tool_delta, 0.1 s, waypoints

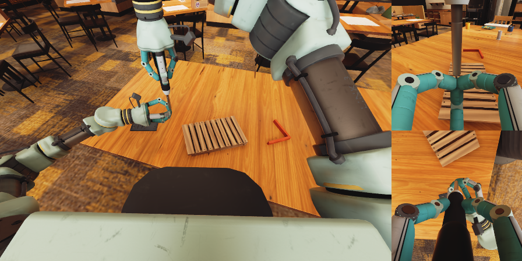R -100 237 378, 0 100 2, -70 1 -72, 22, tips 0 -20 146, 14 8 146, -19 11 146. L -100 391 382, 95 10 28, 29 -50 -82, 0, tips 0 7 132, 7 -4 132, -7 -4 132. Base. Camera 597, 0 81 58, 100 0 0

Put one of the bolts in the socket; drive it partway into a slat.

R500501499499499500485t500520489i475486483m524483483 L503501500t500497498i496503497m504503497 B500500500
